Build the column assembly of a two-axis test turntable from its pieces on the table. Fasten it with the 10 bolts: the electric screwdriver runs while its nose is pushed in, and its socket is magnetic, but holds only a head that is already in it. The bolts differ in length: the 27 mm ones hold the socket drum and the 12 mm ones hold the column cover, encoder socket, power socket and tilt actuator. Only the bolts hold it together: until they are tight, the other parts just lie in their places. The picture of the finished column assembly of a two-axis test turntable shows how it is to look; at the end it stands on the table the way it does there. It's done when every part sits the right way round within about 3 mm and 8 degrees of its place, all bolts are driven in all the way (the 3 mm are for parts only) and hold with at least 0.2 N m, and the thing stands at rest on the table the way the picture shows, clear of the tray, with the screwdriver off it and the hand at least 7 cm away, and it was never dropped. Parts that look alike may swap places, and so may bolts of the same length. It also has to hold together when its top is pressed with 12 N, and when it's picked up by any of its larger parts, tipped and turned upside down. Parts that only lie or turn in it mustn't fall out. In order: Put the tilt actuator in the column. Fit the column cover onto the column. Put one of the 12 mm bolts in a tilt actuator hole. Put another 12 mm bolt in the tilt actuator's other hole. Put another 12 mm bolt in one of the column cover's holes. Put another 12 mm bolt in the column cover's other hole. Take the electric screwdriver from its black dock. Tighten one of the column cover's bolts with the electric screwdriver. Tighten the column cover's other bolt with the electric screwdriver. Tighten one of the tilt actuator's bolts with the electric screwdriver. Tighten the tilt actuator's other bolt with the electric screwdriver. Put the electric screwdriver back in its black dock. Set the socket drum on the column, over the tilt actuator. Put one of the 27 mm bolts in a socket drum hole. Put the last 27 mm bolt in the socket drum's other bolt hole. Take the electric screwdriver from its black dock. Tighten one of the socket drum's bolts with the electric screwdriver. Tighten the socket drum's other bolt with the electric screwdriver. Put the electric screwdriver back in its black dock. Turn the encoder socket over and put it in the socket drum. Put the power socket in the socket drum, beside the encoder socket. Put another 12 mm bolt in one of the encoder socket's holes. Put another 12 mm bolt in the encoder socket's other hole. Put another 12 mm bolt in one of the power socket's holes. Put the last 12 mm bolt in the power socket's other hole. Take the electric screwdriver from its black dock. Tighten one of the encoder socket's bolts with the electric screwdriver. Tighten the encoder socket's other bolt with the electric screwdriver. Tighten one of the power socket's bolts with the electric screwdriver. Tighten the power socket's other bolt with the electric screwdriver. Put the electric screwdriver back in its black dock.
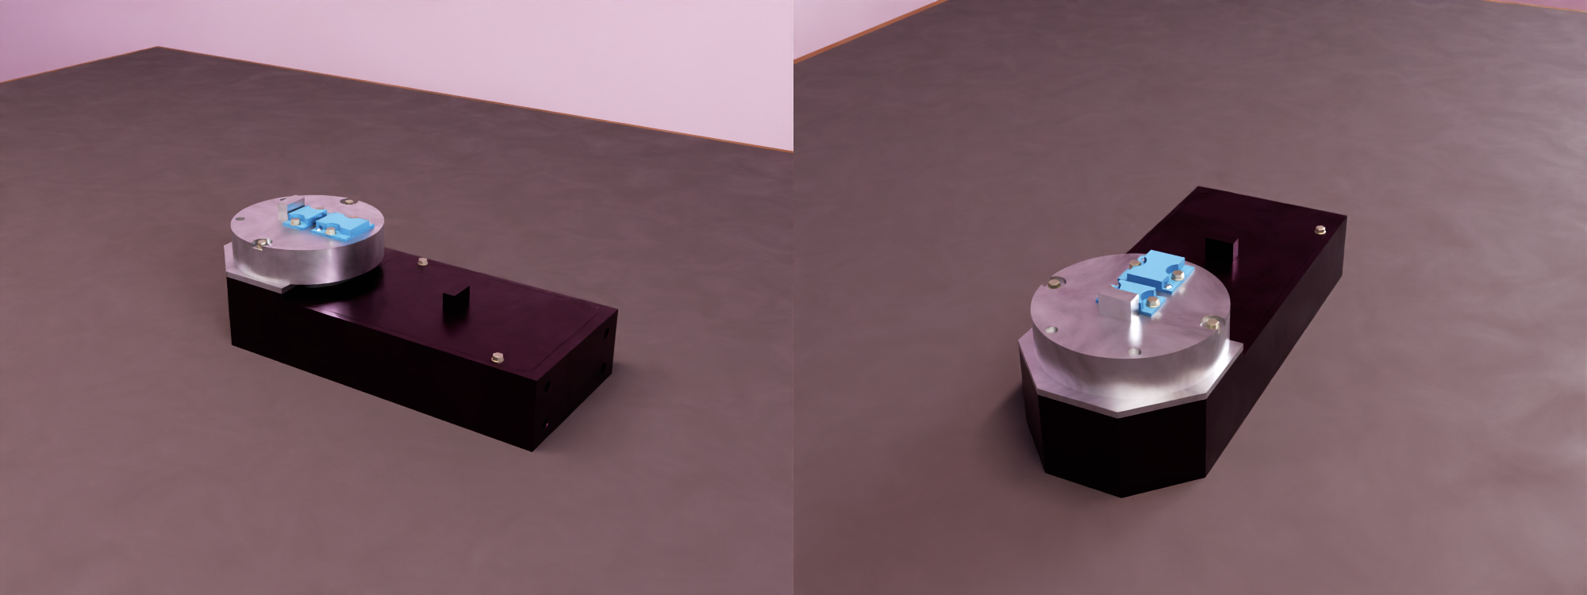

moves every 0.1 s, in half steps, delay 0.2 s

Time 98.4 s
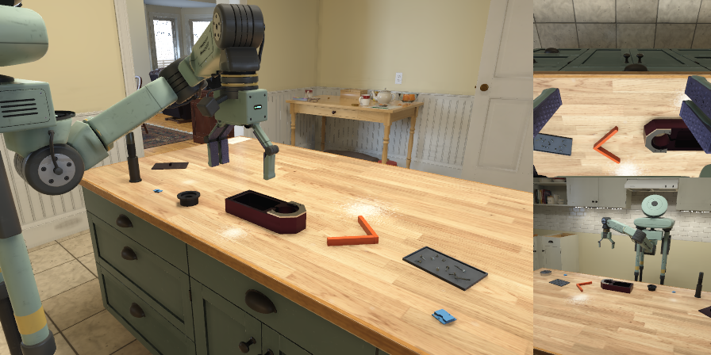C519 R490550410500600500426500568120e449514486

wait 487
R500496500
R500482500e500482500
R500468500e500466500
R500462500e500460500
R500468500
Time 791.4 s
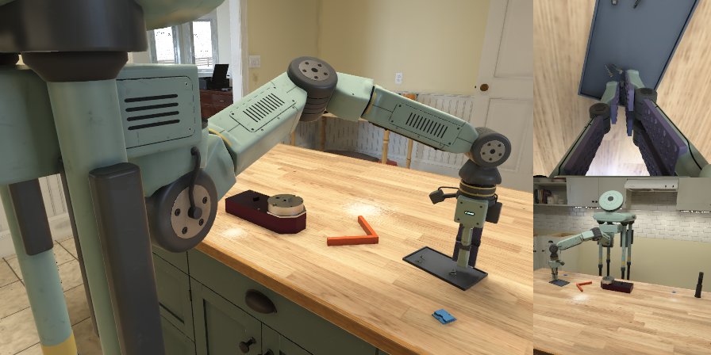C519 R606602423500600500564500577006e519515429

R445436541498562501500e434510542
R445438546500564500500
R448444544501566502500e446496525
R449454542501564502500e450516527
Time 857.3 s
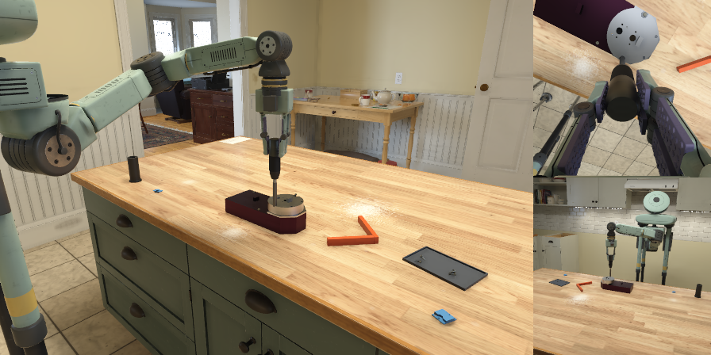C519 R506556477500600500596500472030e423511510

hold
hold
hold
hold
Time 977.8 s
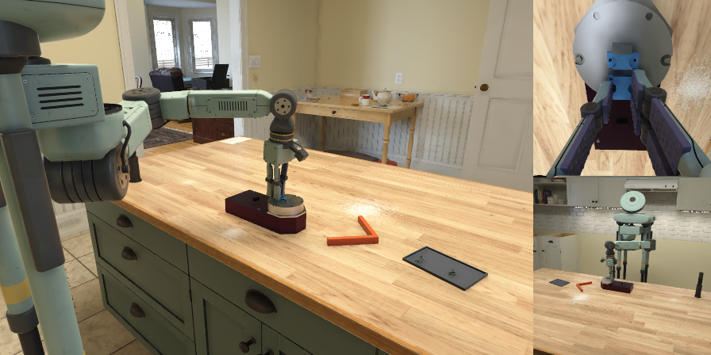C519 R508590491494599508433502426019e421531488

R502504499496500495500
R500504500494500492500
R498502501493500491500
R498502501493500491500
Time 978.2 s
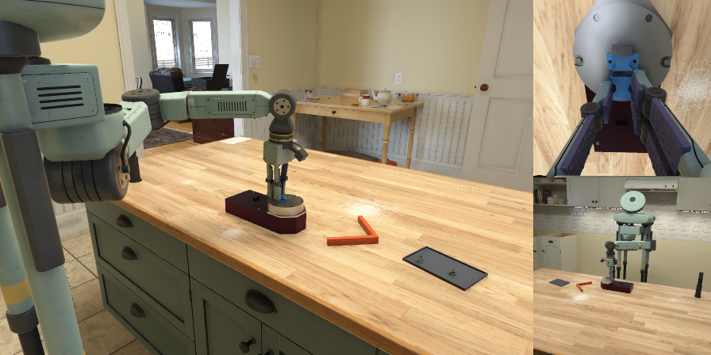C519 R508591491496600506433502426019e421532488

R498504501492500493500
hold
R500506500499500498500
hold
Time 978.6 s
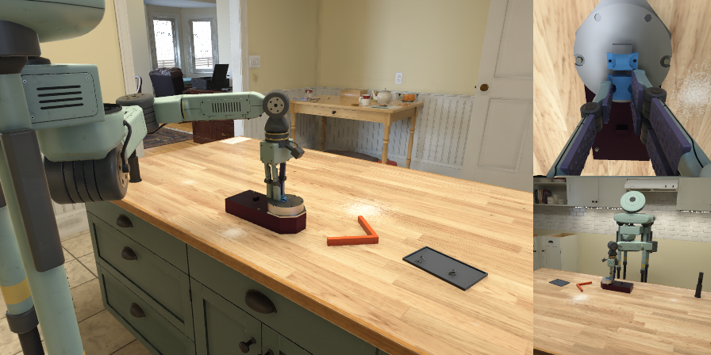C519 R508591491501600501433502426019e417535488

hold
hold
hold
hold
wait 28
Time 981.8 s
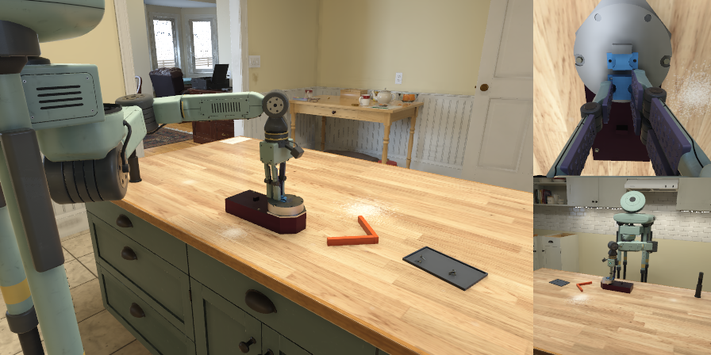C519 R508591491502600501433502426019e417535488

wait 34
R500504500
R500502500500500500515
R500502500500500500507
hold
hold
R498500501
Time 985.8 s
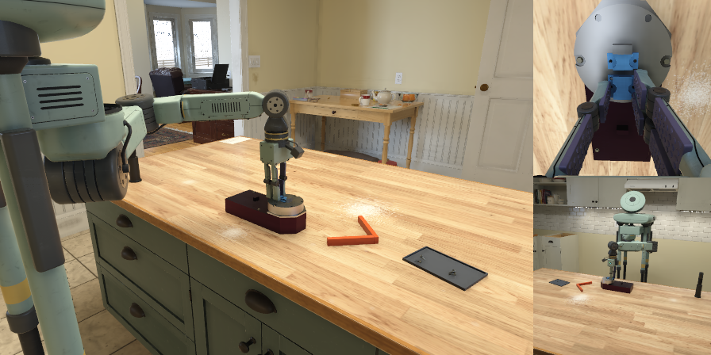C519 R508591491502600501433502426027e417535488

R500496500
R500488500
R500480500
R500476500500502500513
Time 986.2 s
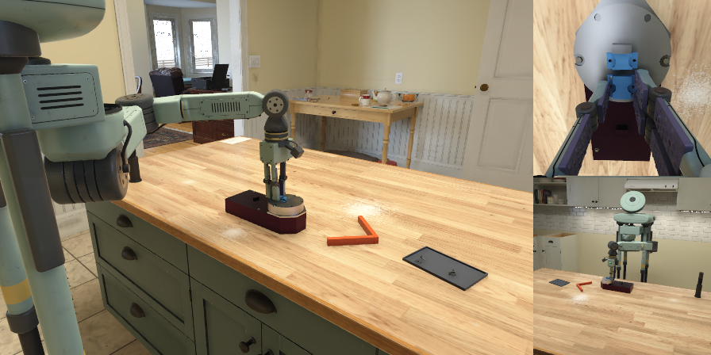C519 R508590491502600501433502426026e416535488

R512474493500510500500
R528470483500520500500
R545468470500534500500
R562468459500546500500
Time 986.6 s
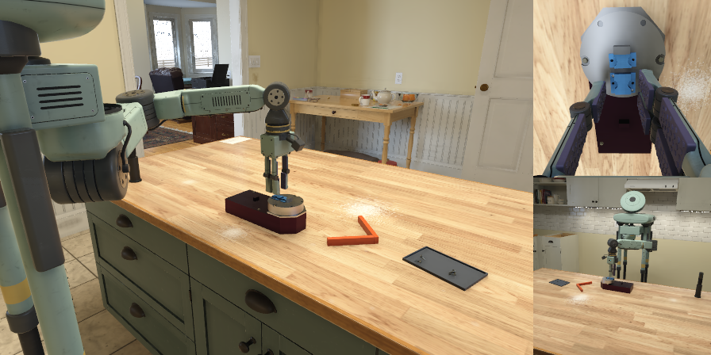C519 R510584489502600501428502431039e419532488

R577472452498554501500
R583476450498560501500
R586480448500564500500
R584484449502564499500
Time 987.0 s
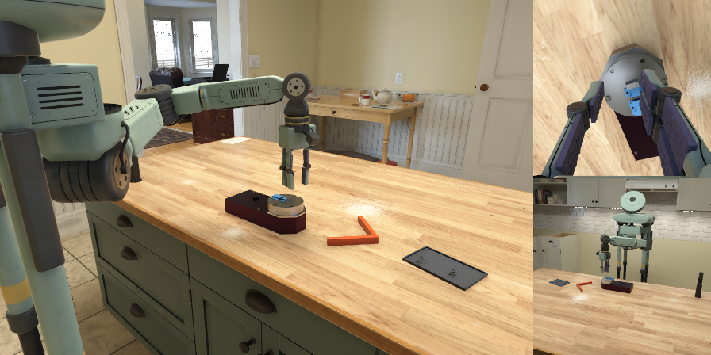C519 R525578480501600499407501463039e435530487

R583488447502564499500
R582494448500562500500
R581502451500562500500
R584510449502564499500
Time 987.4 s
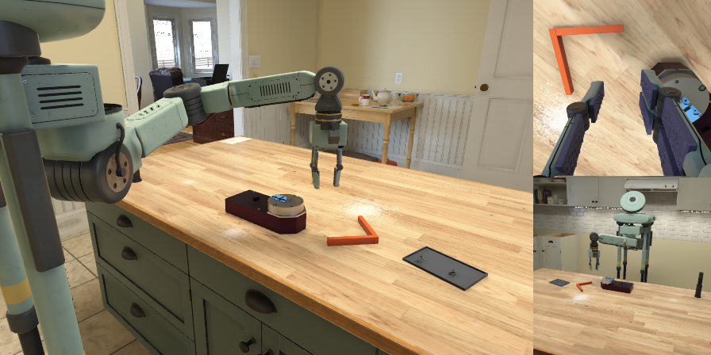C519 R540575470501600500400501503039e450529484

R584526449502564499500
R584538449502562499500
R578552454502556499500
R577560455500554497500
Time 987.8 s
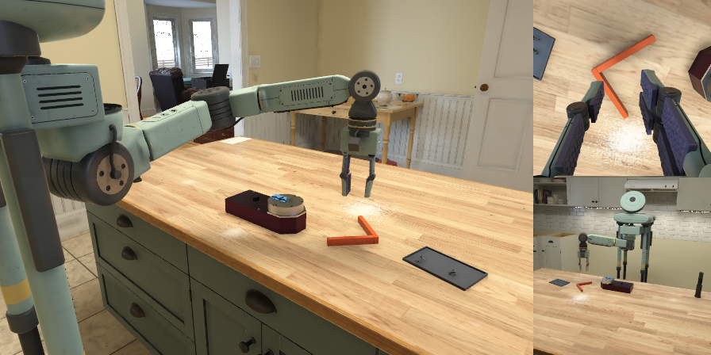C519 R560580458500600500414500552039e472532474

R569566458499550498500
R561568462502546499500
R550560470502536499500
R541550475500530497500
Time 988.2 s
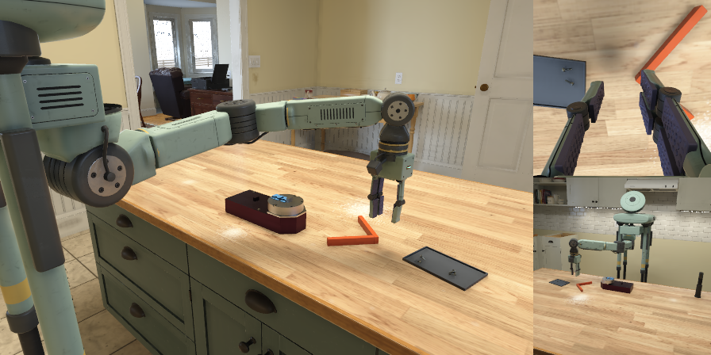C519 R573591450499600499436500577039e484537467

R526534485500520497500
R515522490502514499500
R511512494502508499500
R508508497500504500500
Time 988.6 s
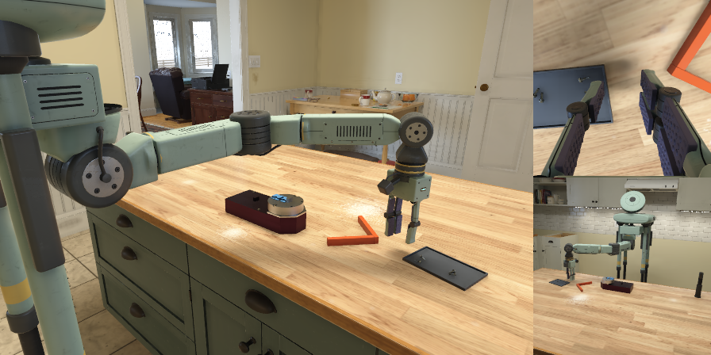C519 R581601445500600500453500588039e492542459

R503504500499502498500
hold
R500500500500500500500
hold
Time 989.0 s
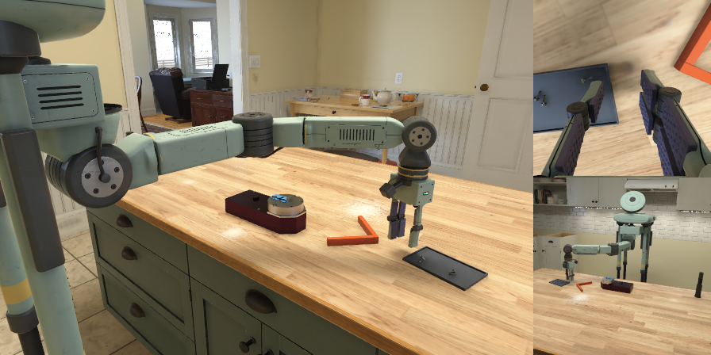C519 R582602445500600500455500589039e493543458

hold
hold
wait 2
B500497500
B500491500
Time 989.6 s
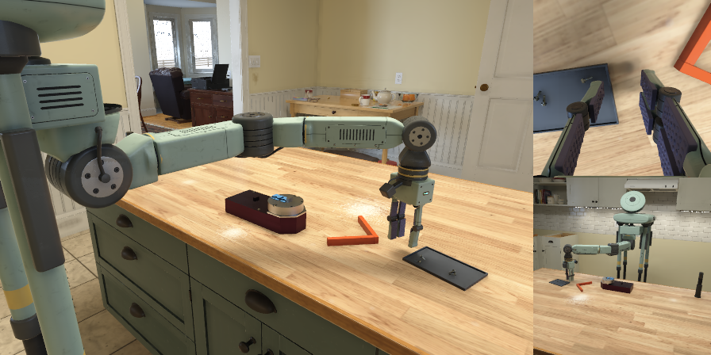C519 R582602445500600500455500589039e493543458

B500482500
B500473500
B501467499
B501463499
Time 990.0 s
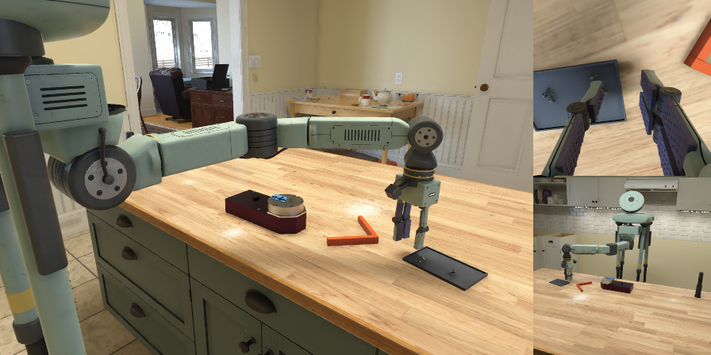C519 R587602441500600500455500589039e498543454

B501462499
B500464500
B500469500
B500475500
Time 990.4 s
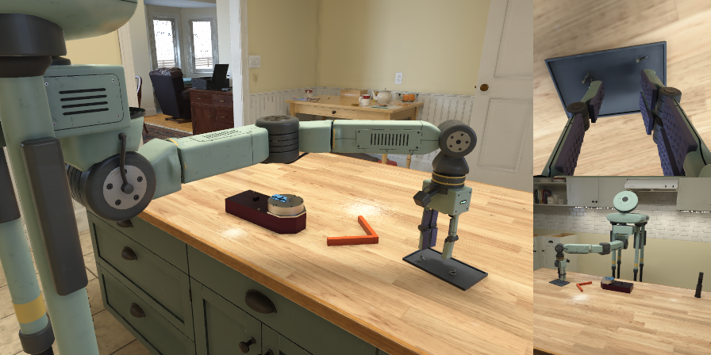C519 R598602431500600500456500590039e507543446

B500483500
hold
hold
hold
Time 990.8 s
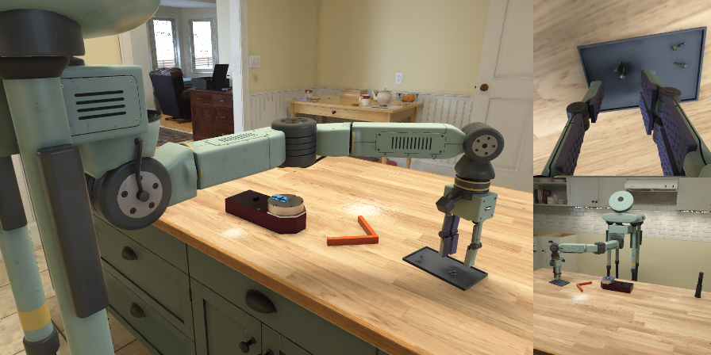C519 R605602424500600500456500590039e515543438

hold
hold
hold
hold
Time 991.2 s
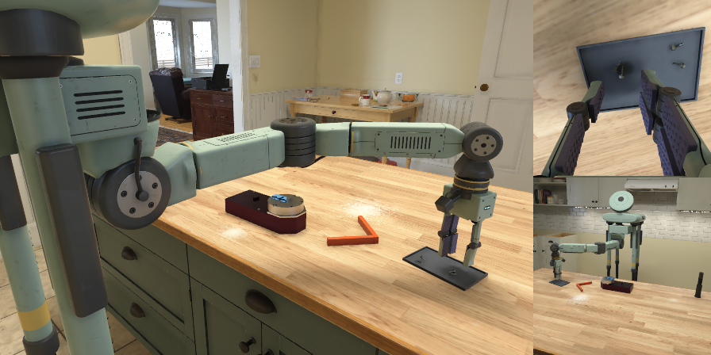C519 R604602425500600500455500590039e515543438

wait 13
R500494500
R501484502
R501484502
R501498502
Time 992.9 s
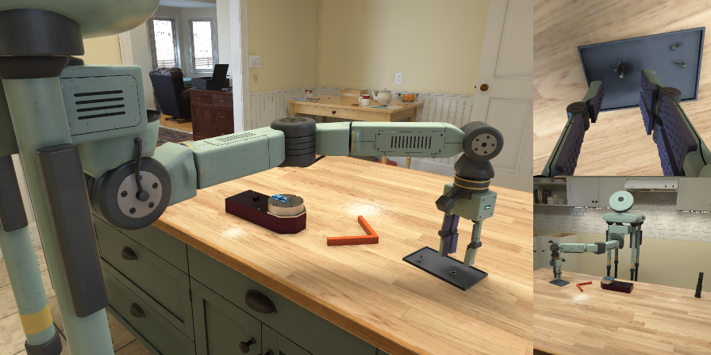C519 R604600425500600500455500590039e515542438

R500510500
R500514500
R500508500
R501504502
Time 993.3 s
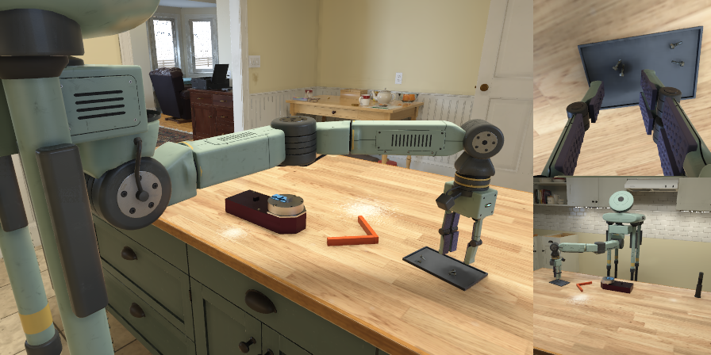C519 R604601425500600500456500590039e515542438

hold
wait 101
R500500500500500500472
R500506500
R499514498
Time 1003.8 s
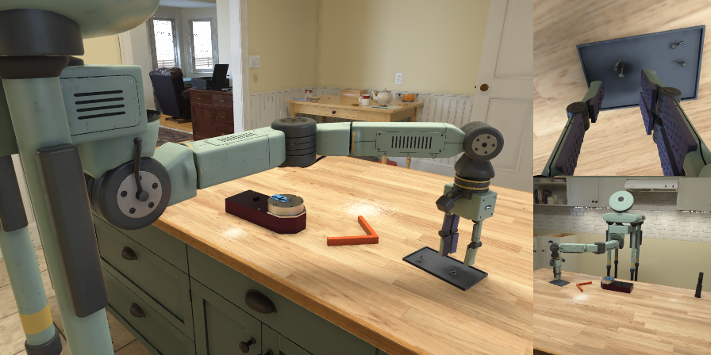C519 R605602425500600500456500590039e515543438

R499520498
R500520500
R501518502
R500518500
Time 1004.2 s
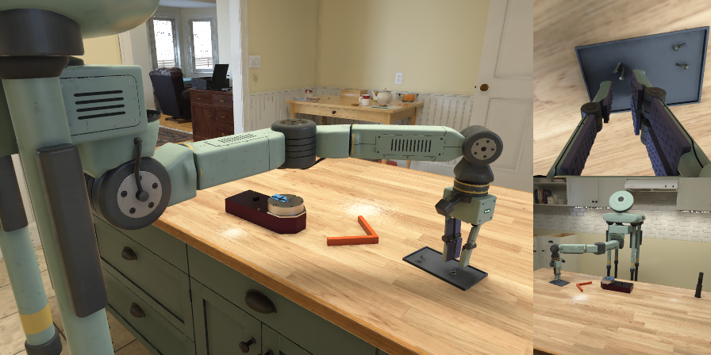C519 R604605425500600500456500590011e515544438

R500516500
R498516501
R498512501
R500510500
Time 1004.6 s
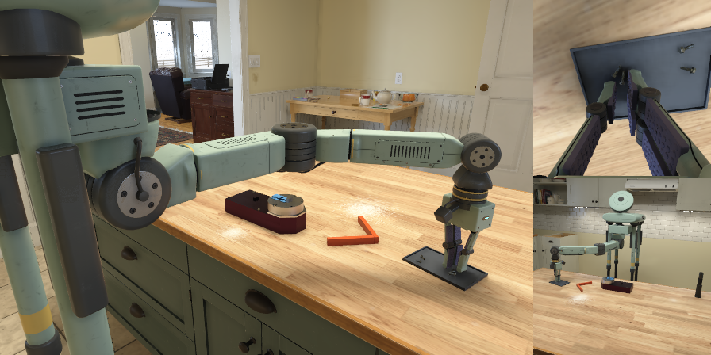C519 R604608425500600500456500590011e515546438

hold
hold
R500500500500500500494
R500500500500500500494
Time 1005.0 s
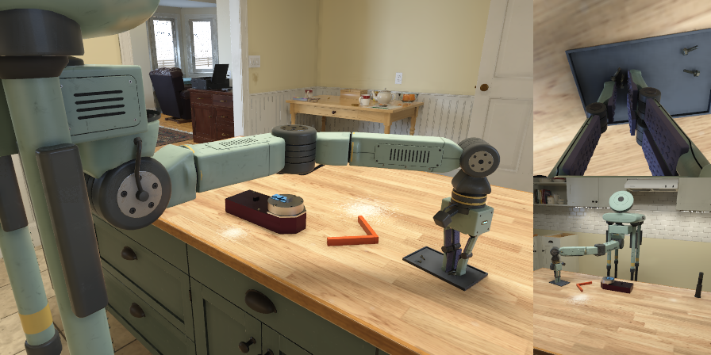C519 R604610425500600500455500590011e515547438

R500500500500500500490
hold
hold
hold
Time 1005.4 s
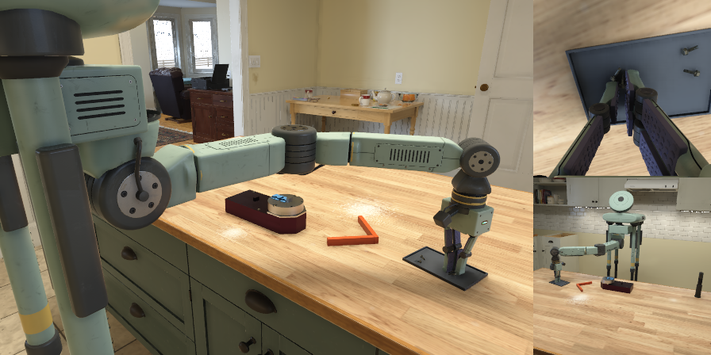C519 R604610425500600500455500590006e515547438

hold
hold
hold
hold
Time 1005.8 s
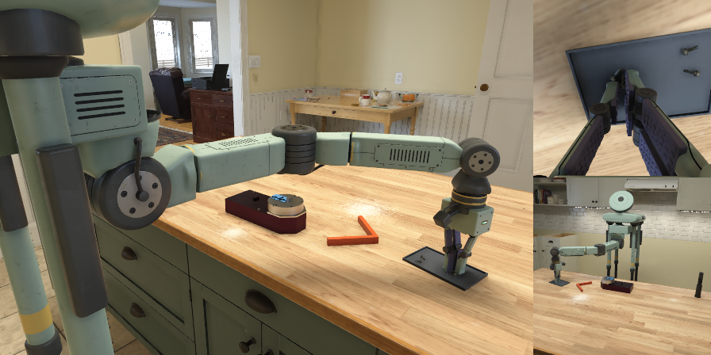C519 R604610425500600500455500590006e515547438

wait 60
R498490501500496500500
R495478504500492500500
R489464509500480500500
R480458513500468500500
R474452518500454500500
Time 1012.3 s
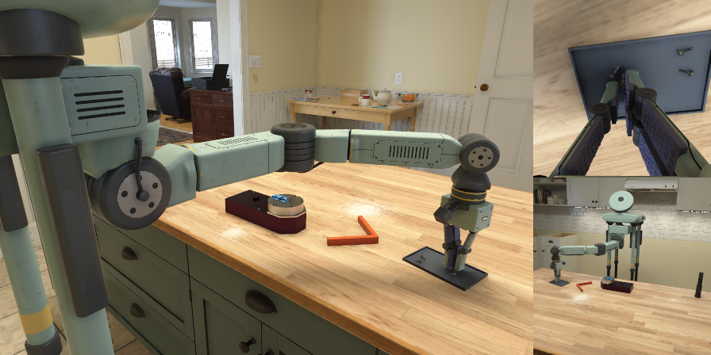C519 R604607426500600500452500588006e515546439

R469448522500446500500
R466446524498440501500
R464448528498438501500
R464450531498436501500
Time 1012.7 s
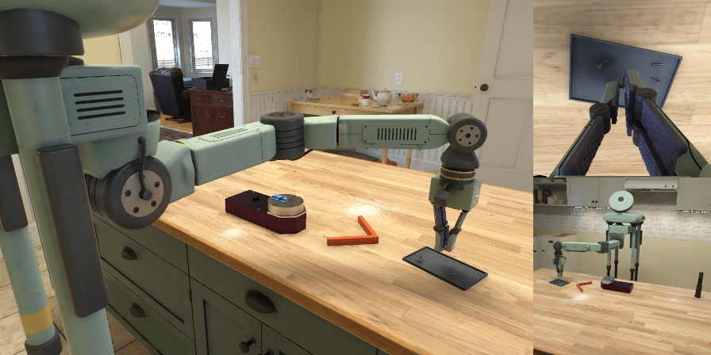C519 R597595430501600500421500561006e508539445

R464450531500436500500
R465450530500436500500
R465452530500438503500
R465452530500436503500
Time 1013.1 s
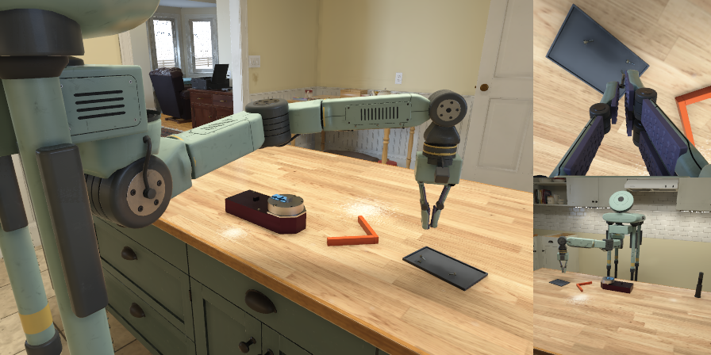C519 R589584437501600500402501519006e500533451

R464456531500436500500
R462464530500436500500
R462472530500436500500
R464482528498436501500
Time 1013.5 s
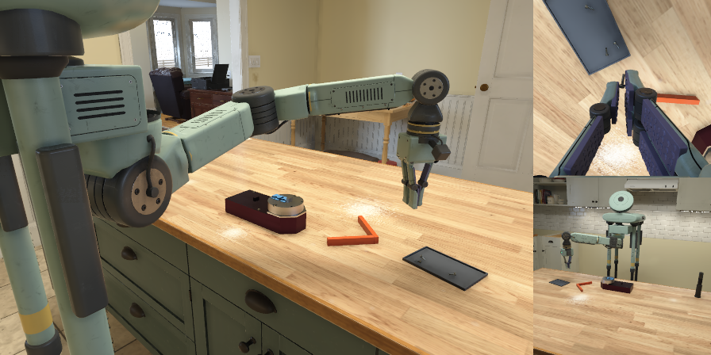C519 R582575443501600500404501473006e493527455

R464488528498436501500
R464494528500436500500
R462496530500436500500e462498517
R462498530498436501500
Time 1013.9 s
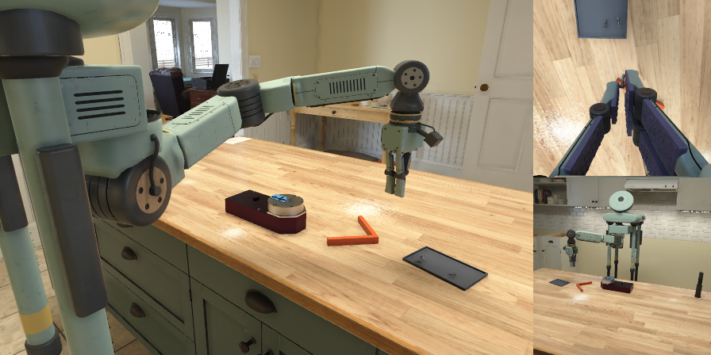C519 R574572449501600500427501432006e485525458

R461500531498436501500
R462500530501436502500
R464500531501436502500
R465500530500436500500
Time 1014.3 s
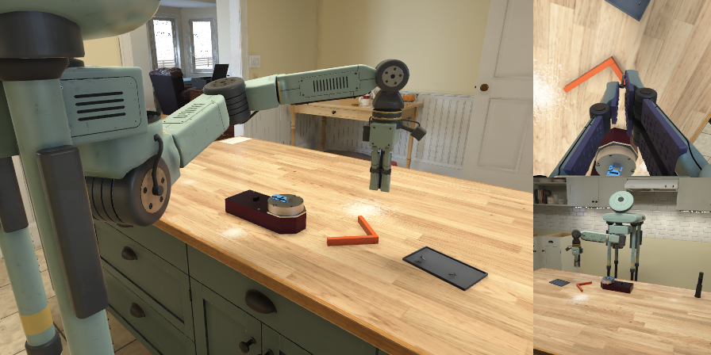C519 R567572455500600500459500409006e478524461

R465500530500436500500
R464500531500436500500
R464502531500436500500
R464504528498436501500
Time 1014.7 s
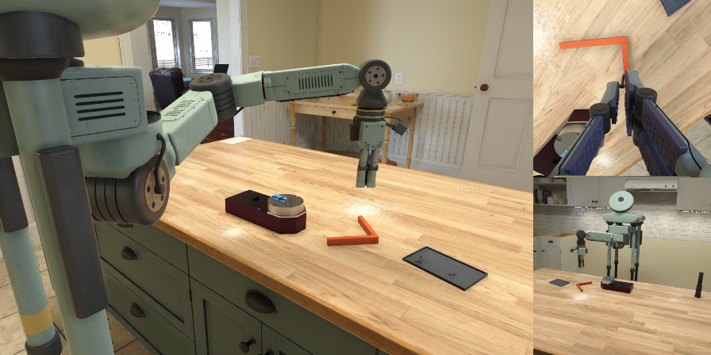C519 R558572462500600500511500401006e469522463

R464504528498436501500
R462504530500434500500
R462506530500436500500
R461508528500436500500
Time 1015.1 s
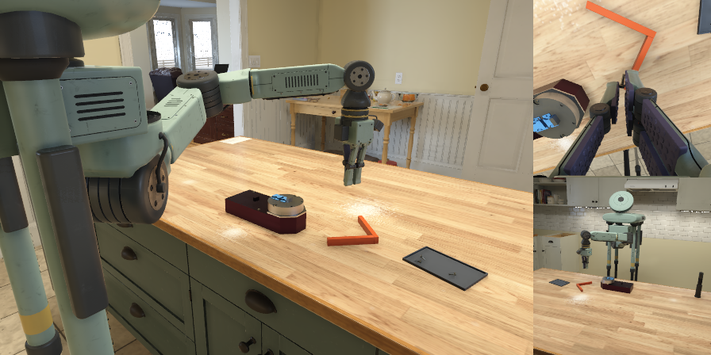C519 R551573468500600500555500417006e461520464

R462510530501436502500
R464512531501438502500
R465514530500438500500
R462516530500436500500e465504504
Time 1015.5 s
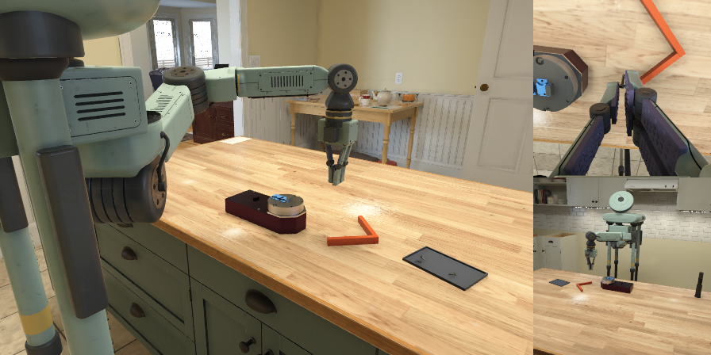C519 R543575474500600500587501451006e453518465

R462516530500434500500
R462516530500436500500
R462516530500438500500
R464516528500440500500
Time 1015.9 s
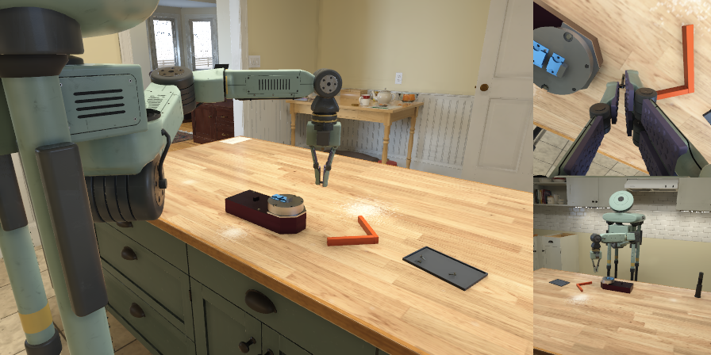C519 R535578481500600500600500496006e446518465

R465518527500440500500
R472520522500448500500
R476520519500458500500
R484520512500472500500
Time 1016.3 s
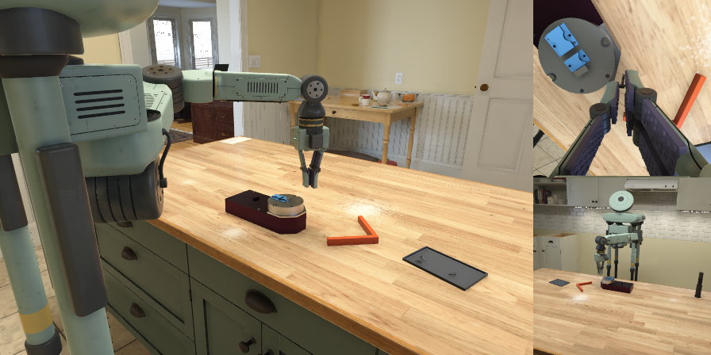C519 R528581486500600500594500533006e441518465

R491518507500484500500
R494514502500492500500
R497510500
hold
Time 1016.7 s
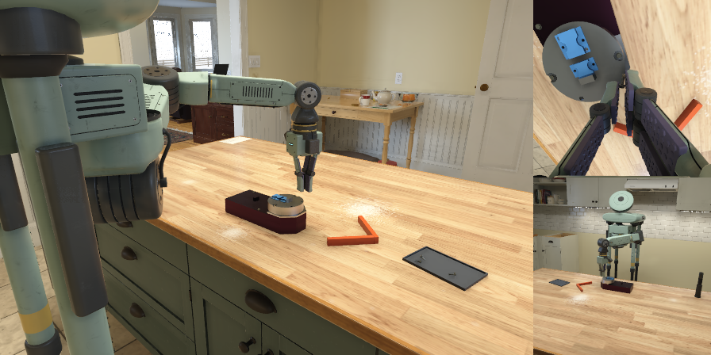C519 R525586488500600500587500550006e438518465

hold
hold
hold
hold
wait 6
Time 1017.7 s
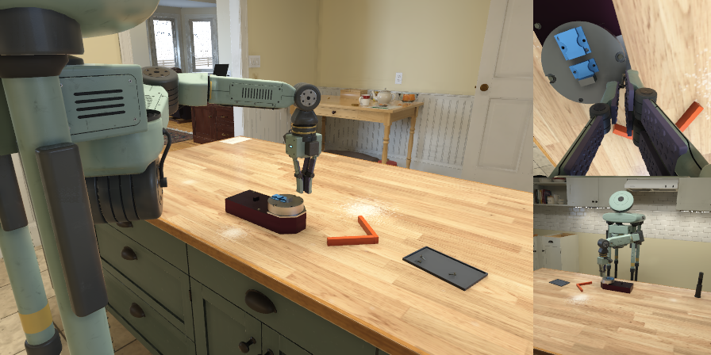C519 R525586488500600500586500550006e438519465

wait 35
R500502500
R500506500
R500510500
R500512500
R501512502
R501514502
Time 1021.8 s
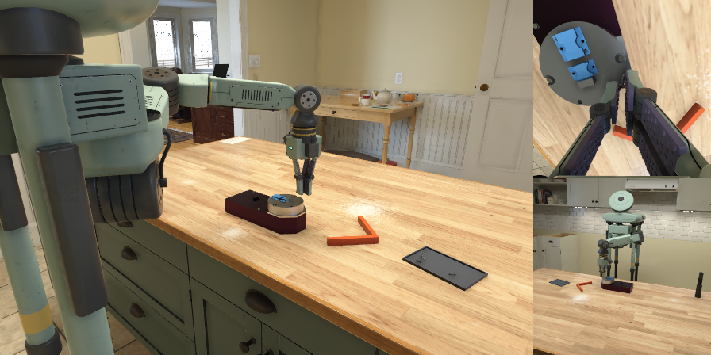C519 R525588488500600500586500550006e438519465

R501512502
R500510500
R502508499
hold
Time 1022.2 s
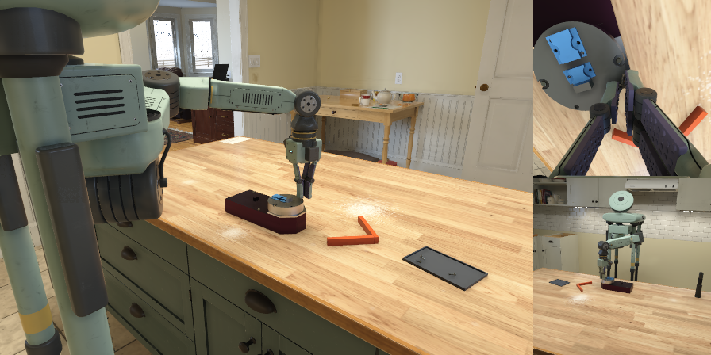C519 R525590488500600500586500550006e438520465

R500502500500500500515
R498500501500500500506
hold
R500500500
